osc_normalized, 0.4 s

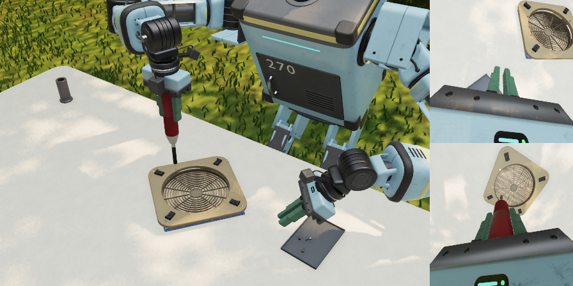R 493 -151 251, -1 0 -100, -1 100 0, 36. L 486 180 71, 42 -56 -72, -80 -60 1, 9. Base. Camera 1142 477 837, -63 -48 -61, -59 81 -2

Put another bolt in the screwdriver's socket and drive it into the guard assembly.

[0.047, -0.329, -0.188, 0.000, 0.000, 0.000, 0.53, 0.015, 0.144, -0.027, 0.284, 0.340, 0.619, 0.83, 0.000, 0.000, 0.000]
